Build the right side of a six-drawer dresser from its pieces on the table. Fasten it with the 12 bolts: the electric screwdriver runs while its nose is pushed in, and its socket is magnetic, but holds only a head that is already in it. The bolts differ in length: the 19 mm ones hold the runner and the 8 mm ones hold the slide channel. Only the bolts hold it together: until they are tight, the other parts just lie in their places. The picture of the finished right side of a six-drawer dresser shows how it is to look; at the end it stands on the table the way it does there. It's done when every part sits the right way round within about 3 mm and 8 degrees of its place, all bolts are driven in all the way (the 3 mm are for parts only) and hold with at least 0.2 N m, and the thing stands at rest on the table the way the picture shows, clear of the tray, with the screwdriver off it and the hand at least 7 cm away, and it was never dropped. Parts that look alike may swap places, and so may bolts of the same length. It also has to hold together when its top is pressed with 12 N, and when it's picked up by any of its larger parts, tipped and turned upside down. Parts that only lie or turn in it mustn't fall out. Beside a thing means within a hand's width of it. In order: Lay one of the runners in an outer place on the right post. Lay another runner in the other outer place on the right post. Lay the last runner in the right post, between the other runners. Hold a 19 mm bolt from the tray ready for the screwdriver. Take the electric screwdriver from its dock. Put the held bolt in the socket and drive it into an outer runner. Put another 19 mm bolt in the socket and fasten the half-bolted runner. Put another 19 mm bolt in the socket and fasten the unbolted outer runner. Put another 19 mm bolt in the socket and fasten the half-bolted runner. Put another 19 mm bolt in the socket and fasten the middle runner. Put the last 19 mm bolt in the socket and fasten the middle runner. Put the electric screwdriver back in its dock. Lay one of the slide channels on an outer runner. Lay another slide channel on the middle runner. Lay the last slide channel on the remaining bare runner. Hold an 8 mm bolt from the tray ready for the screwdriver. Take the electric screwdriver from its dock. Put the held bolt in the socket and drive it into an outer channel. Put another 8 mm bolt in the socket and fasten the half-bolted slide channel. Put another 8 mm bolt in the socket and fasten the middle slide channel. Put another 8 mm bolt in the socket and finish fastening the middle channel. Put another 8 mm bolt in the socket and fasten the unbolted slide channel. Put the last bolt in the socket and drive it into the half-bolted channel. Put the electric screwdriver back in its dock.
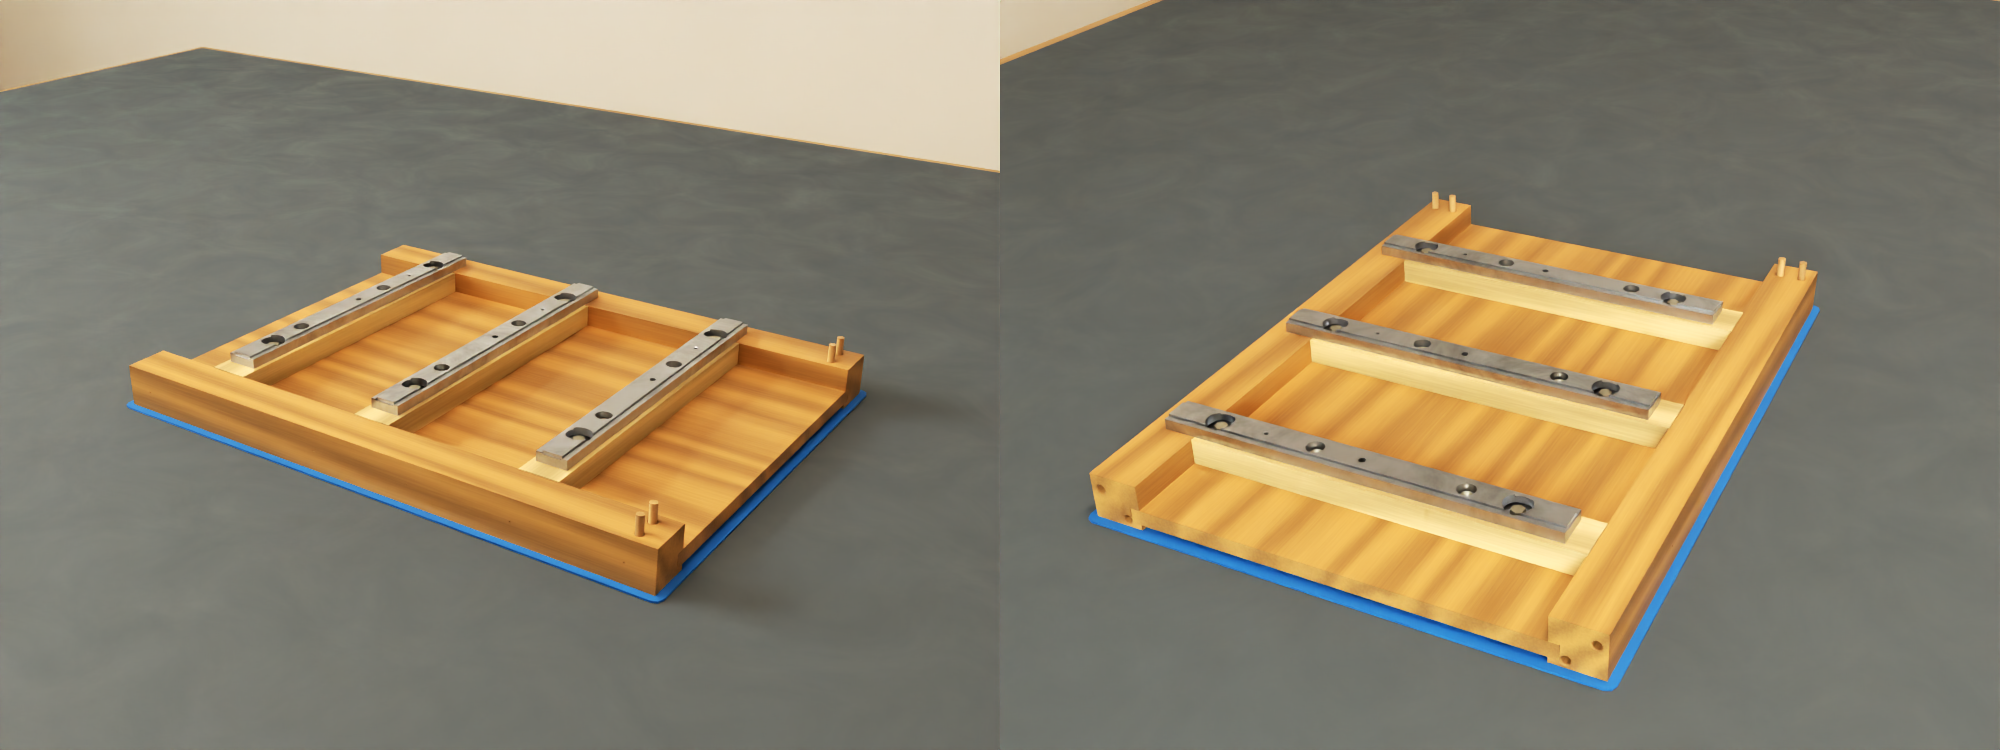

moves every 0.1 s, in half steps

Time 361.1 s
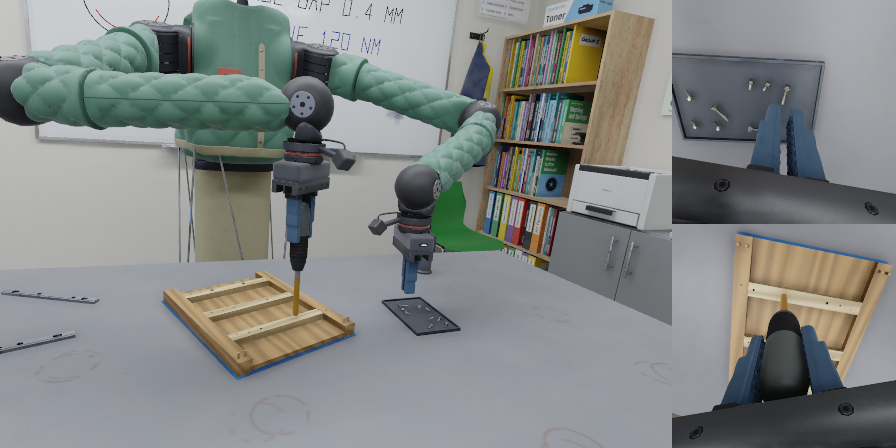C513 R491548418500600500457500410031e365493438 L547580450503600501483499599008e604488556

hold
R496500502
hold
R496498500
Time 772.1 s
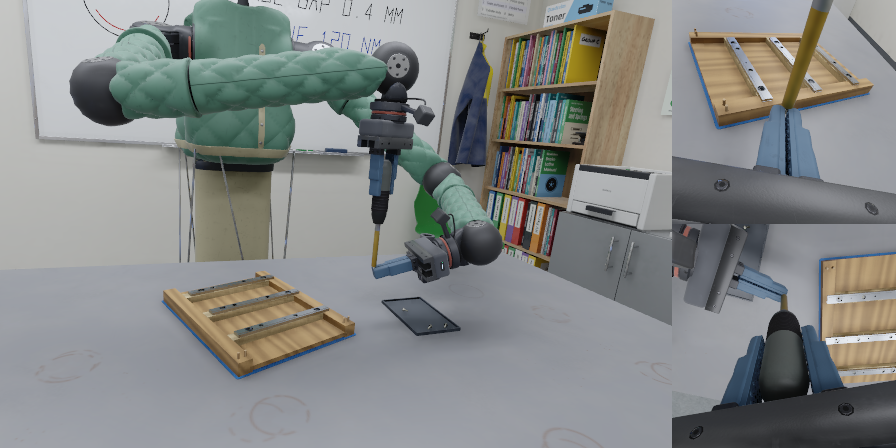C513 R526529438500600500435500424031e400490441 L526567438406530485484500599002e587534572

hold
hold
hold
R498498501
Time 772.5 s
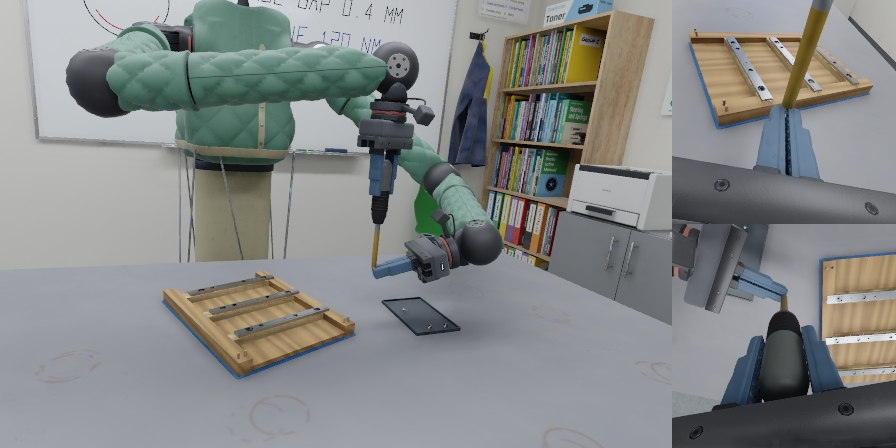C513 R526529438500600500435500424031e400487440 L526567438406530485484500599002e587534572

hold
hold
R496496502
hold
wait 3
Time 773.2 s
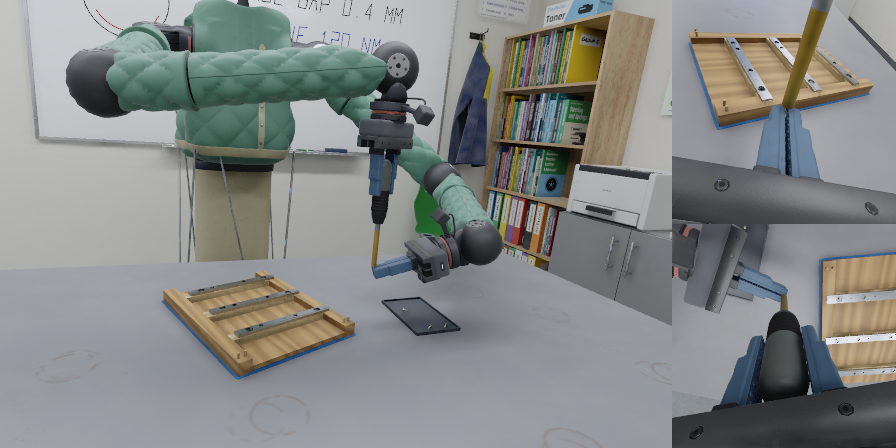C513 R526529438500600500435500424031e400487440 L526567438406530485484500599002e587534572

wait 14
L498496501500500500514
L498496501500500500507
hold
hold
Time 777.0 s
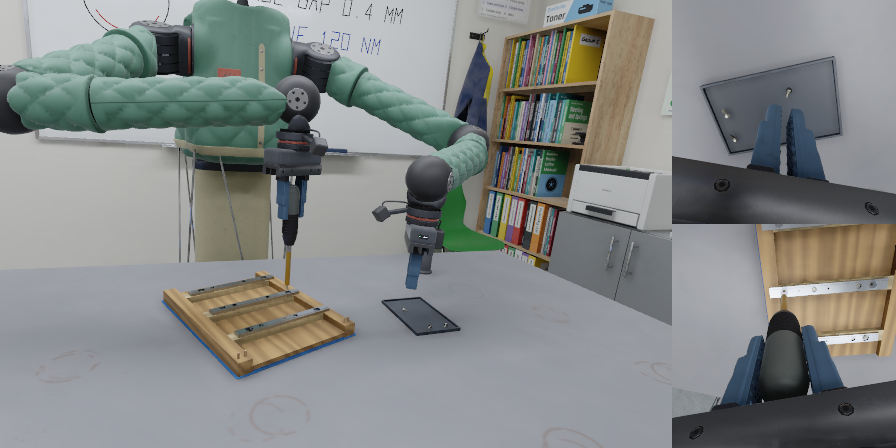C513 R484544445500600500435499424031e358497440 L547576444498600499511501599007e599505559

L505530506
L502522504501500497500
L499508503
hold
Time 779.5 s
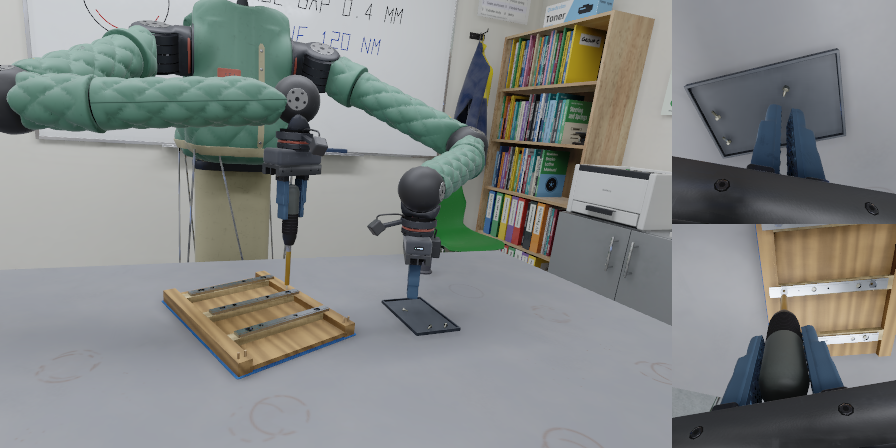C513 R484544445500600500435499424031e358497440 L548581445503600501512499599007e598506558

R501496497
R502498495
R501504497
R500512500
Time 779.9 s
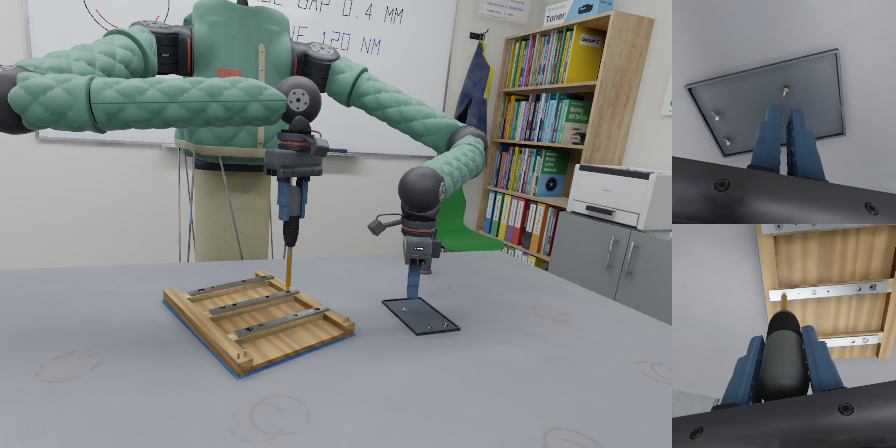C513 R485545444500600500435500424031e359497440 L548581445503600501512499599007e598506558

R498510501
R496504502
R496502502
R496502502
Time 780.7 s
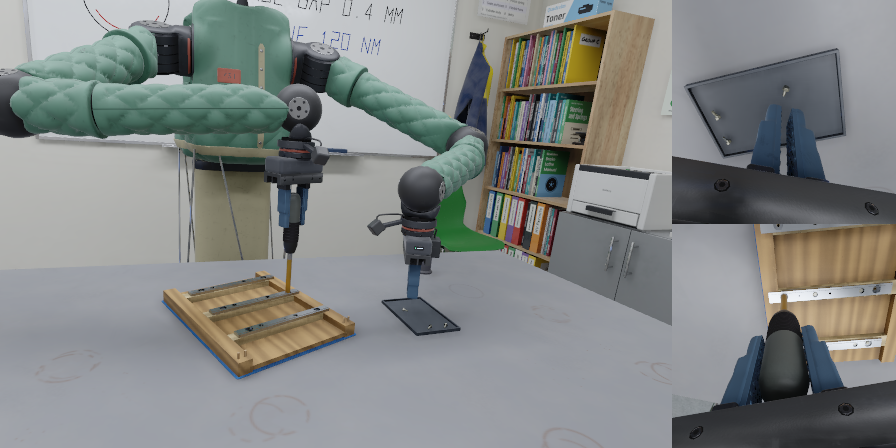C513 R485548444499600500435499424031e359499440 L548581445503600501512499599007e598506558

R496498500
R497498499
hold
R499498503
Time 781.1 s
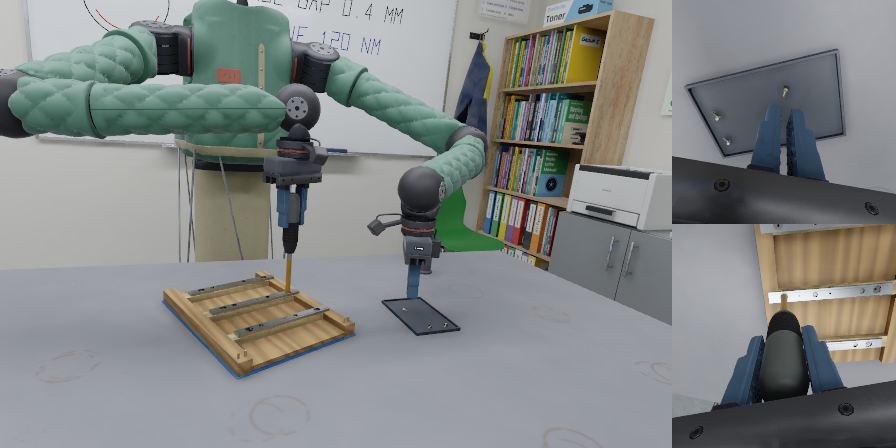C513 R485548444500600500435500424031e359499440 L548581445503600501512499599007e598506558

hold
hold
hold
hold
Re507516506
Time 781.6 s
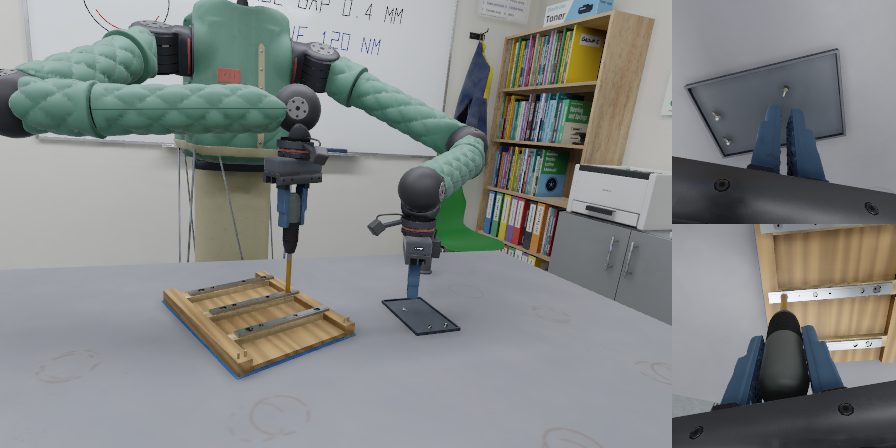C513 R485548444500600500435500424031e359499440 L548581445503600501512499599007e598506558

hold
hold
R498496501
hold
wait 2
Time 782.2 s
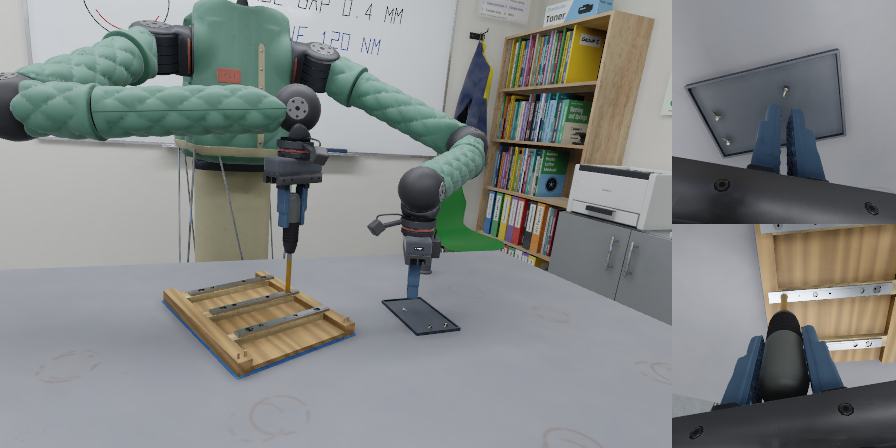C513 R485548444500600500435500424031e359500441 L548581445503600501512499599007e598506558

R499498503
hold
hold
R498496501
hold
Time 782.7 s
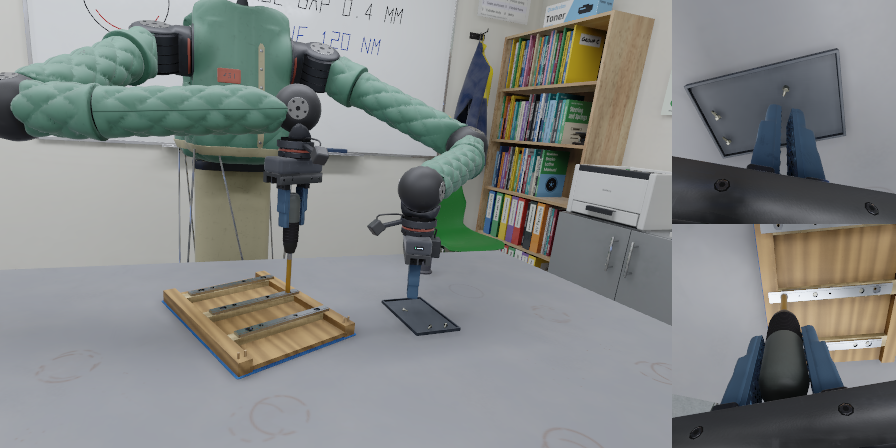C513 R485548444499600500435500424031e359500441 L548581445503600501512499599007e598506558

R498498501
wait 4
L498496501
hold
R499500503
R499504503
hold
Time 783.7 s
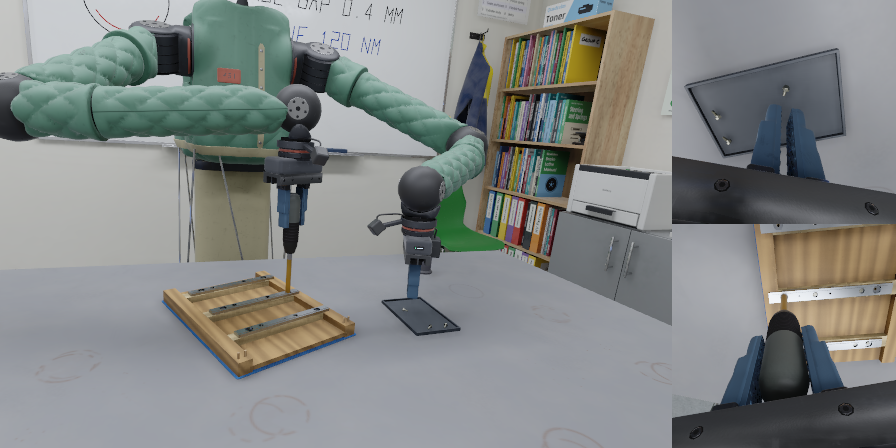C513 R485548444499600500435499424031e359500441 L548581445503600501512499599007e598506558

R498504501
hold
hold
hold
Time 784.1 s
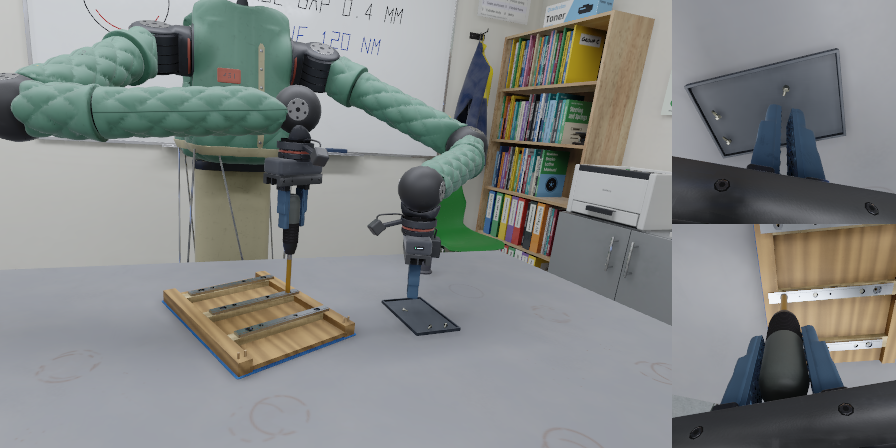C513 R485549444499600500435500424031e359500441 L548581445503600501512499599007e598506558

hold
hold
R499504503
R499506503
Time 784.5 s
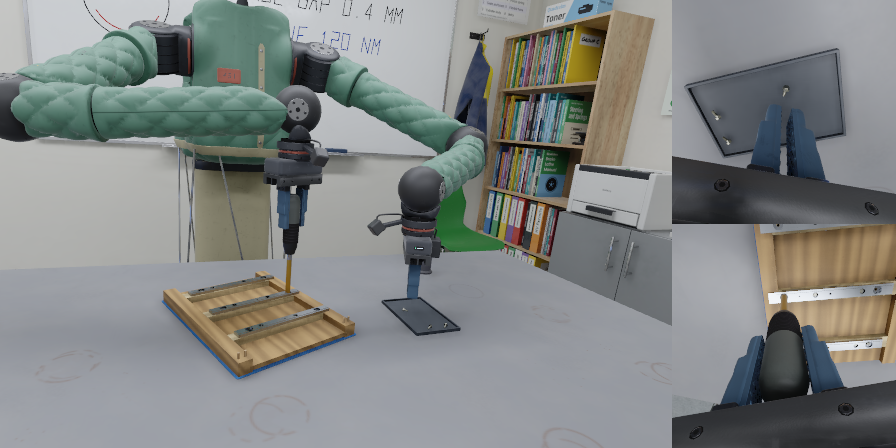C513 R485549444499600500435499424031e359501441 L548581445503600501512499599007e598506558

hold
R498504501
R498506501
hold
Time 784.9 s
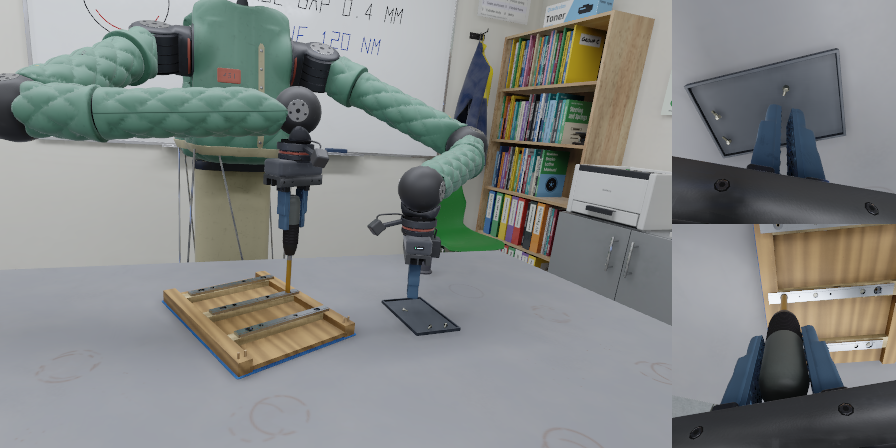C513 R485549444499600500435500424031e359501441 L548581445503600501512499599007e598506558

hold
hold
R499506503
hold
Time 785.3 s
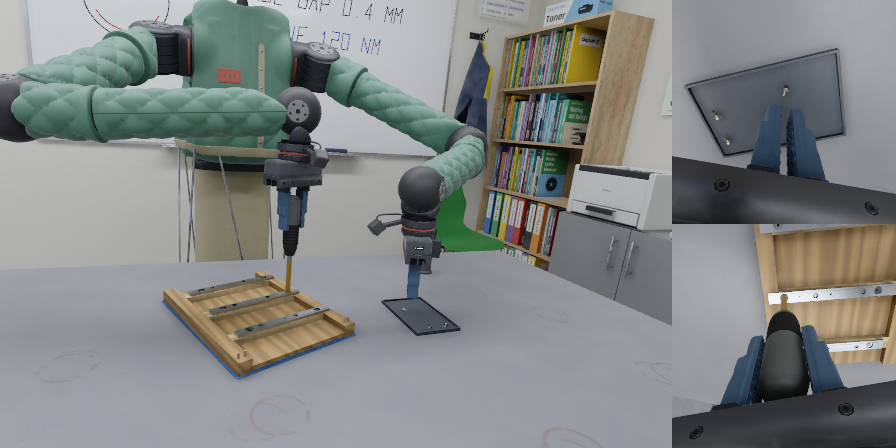C513 R485550444499600500435499424031e359501441 L548581445503600501512499599007e598506558

hold
hold
R498506501
hold
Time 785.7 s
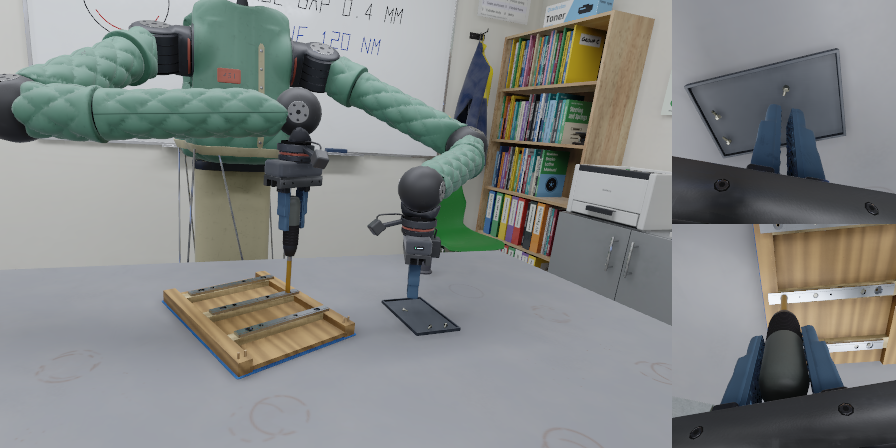C513 R485550444499600500435499424031e359501441 L548581445503600501512499599007e598506558

hold
hold
R499506503
hold
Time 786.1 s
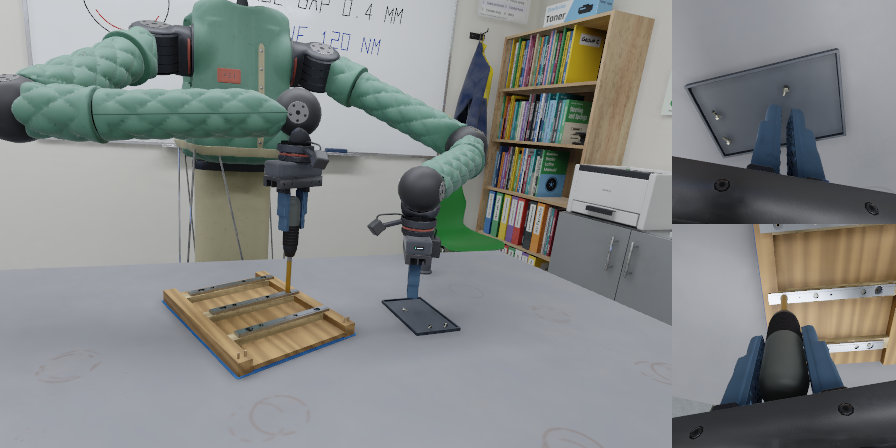C513 R485550444499600500435499424031e359501441 L548581445503600501512499599007e598506558

R498506501
R498506501
hold
hold
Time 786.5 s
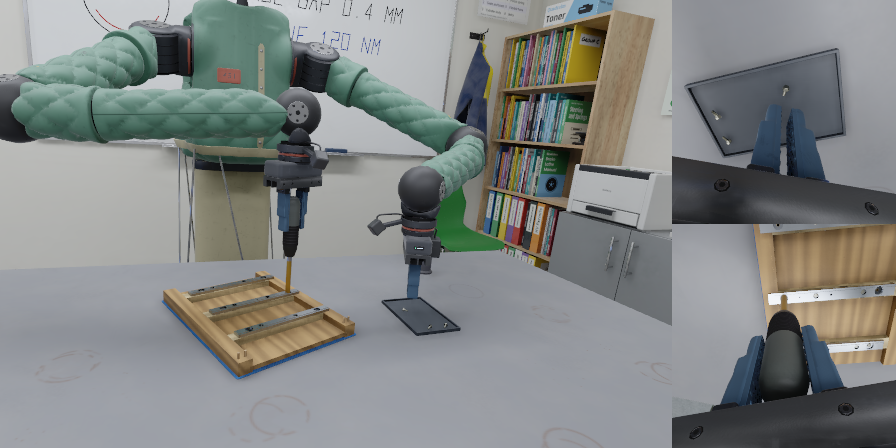C513 R485550444499600500435499424031e359501441 L548581445503600501512499599007e598506558

hold
hold
hold
hold
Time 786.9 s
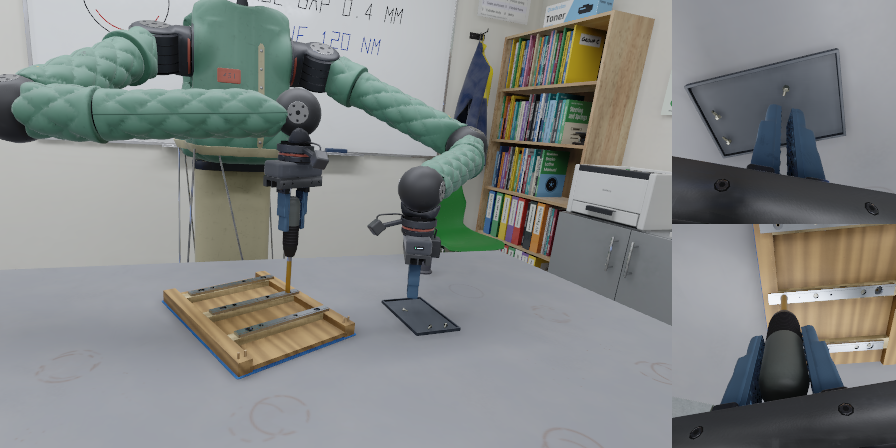C513 R485550444499600500435499424031e359501441 L548581445503600501512499599007e598506558

hold
hold
hold
hold
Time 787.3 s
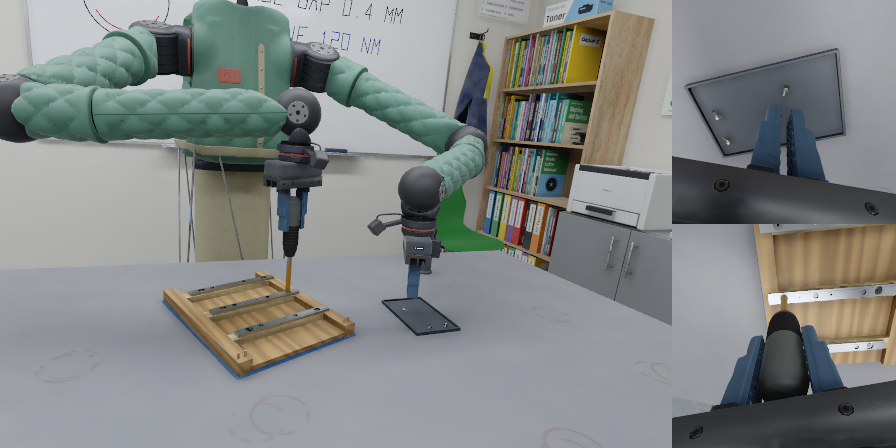C513 R485550444499600500435499424031e359501441 L548581445503600501512499599007e598506558

hold
L498500501
L496516500500504500500
L496532500500506500500e487512486
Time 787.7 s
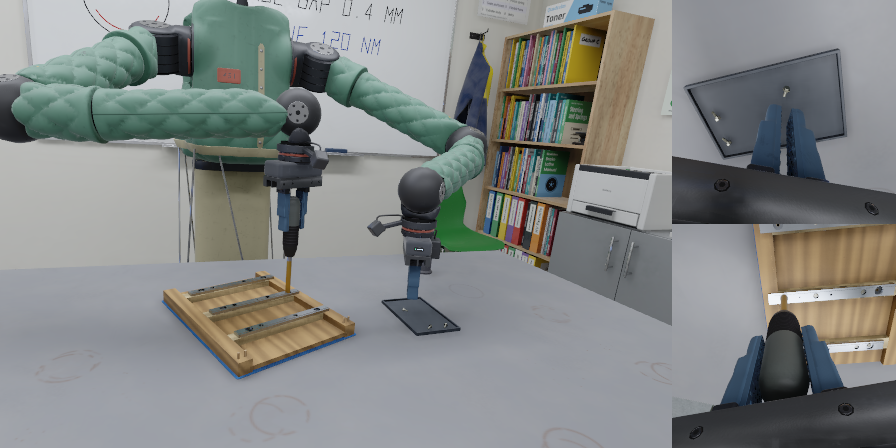C513 R485550444499600500435499424031e359501441 L548582445503600501513499599007e598507558

L497534499
R498508501 L500524500500502500500
L497516504
L499510503
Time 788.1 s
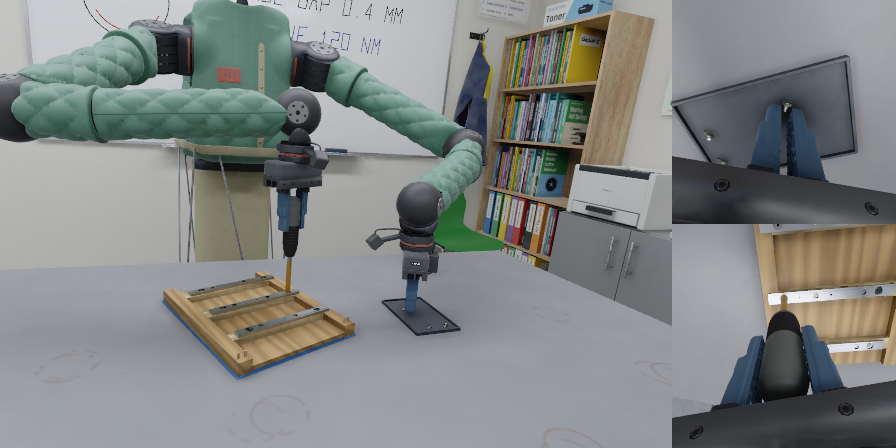C513 R485550444499600500435500424031e359501441 L548588445503600501515499599007e597509558

L498504501
hold
hold
hold
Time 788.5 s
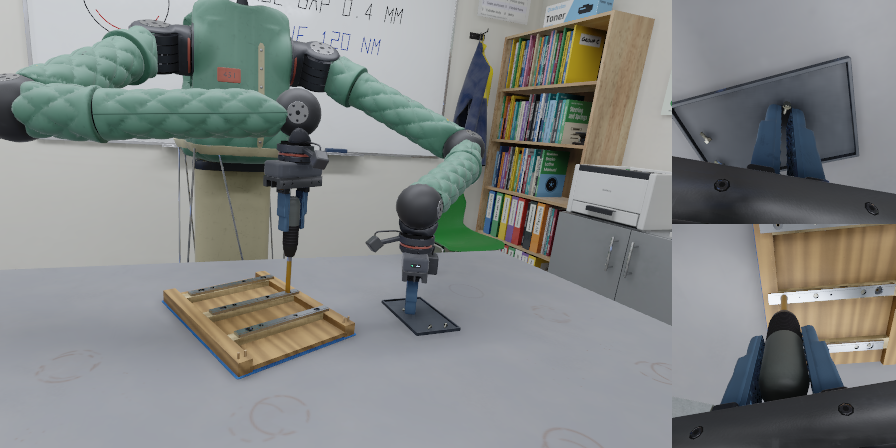C513 R485550444499600500435500424031e359501441 L548589445503600501515499599007e596509558

hold
hold
hold
hold
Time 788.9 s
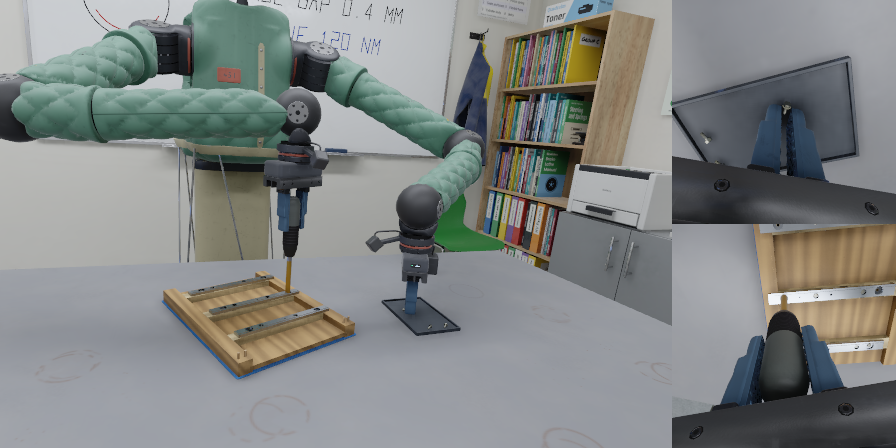C513 R485550444499600500435500424031e359501441 L548589445503600501515499599007e596509558

hold
hold
hold
L498498501500500500503
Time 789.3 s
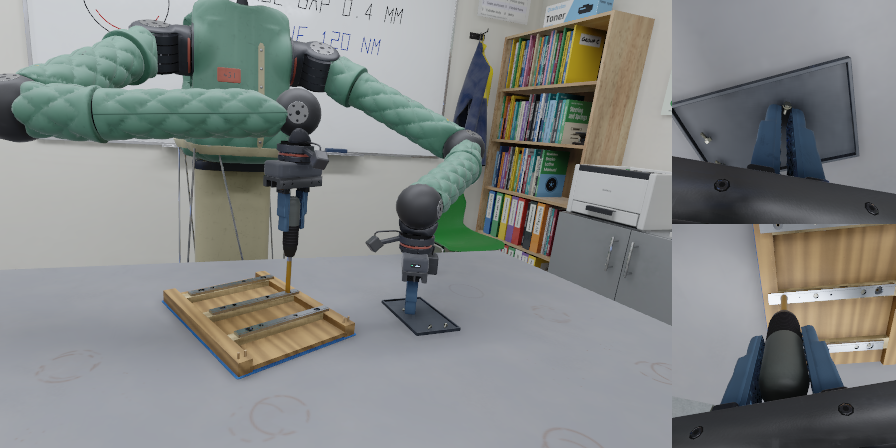C513 R485550444499600500435500424031e359501441 L548589445503600501515499599007e596509558

L498498501500500500503
L498498501499500498493
hold
hold
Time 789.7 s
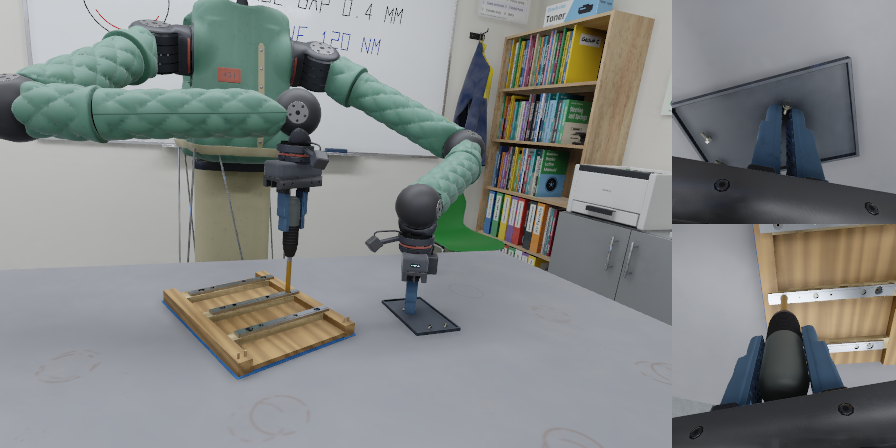C513 R485550444499600500435500424031e359501441 L548589445504600501515499599002e596509558

hold
hold
hold
hold
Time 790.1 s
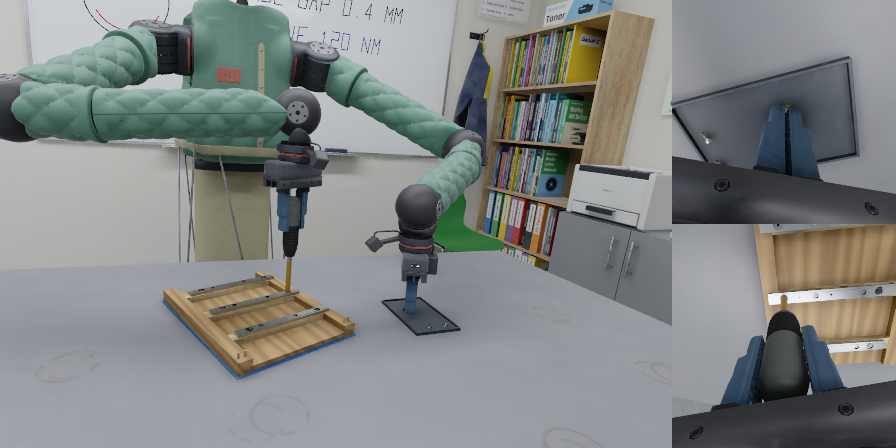C513 R485550444499600500435500424031e359501441 L548589445504600500515499599002e596509558

hold
hold
hold
hold
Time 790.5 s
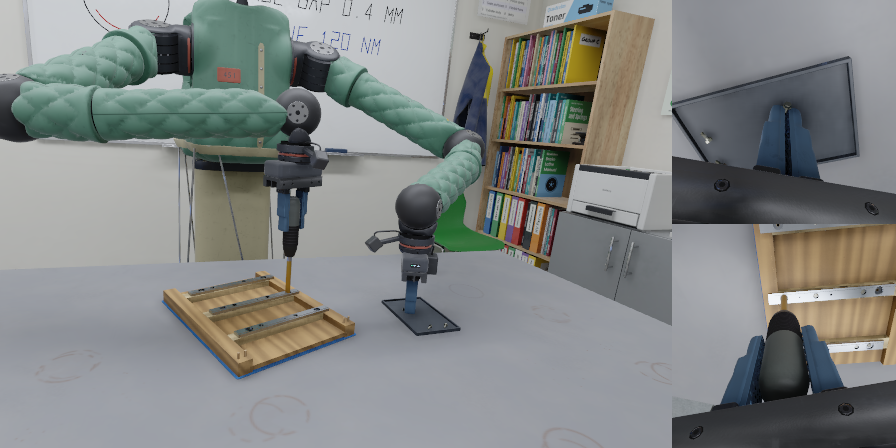C513 R485550444499600500435500424031e359501441 L548589445504600500515499599002e596509558

hold
hold
hold
hold
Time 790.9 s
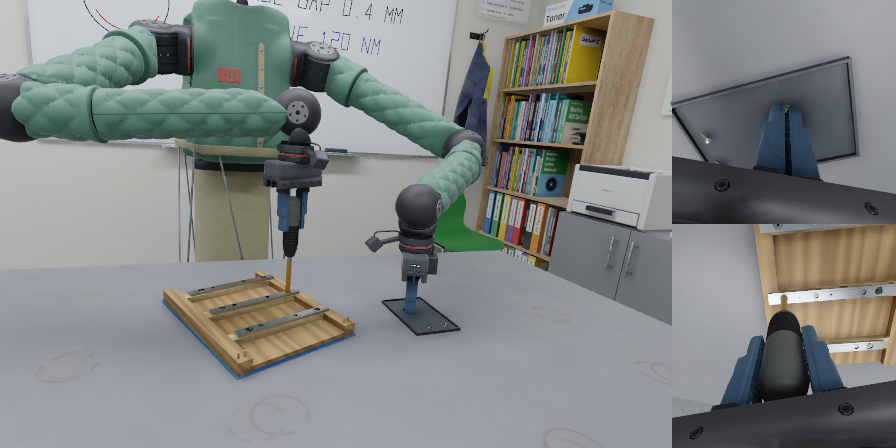C513 R485550444499600500435500424031e359501441 L548589445504600500515499599002e596509558

hold
hold
hold
hold
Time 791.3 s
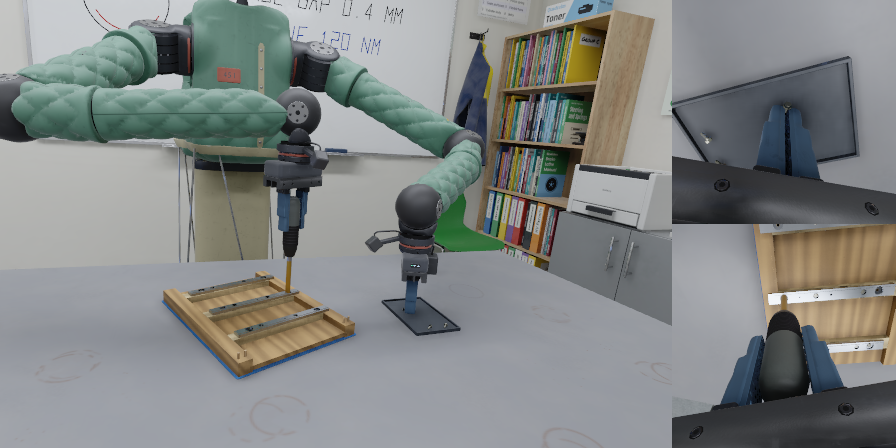C513 R485550444499600500435500424031e359501441 L548589445504600500515499599002e596509558

hold
hold
hold
hold
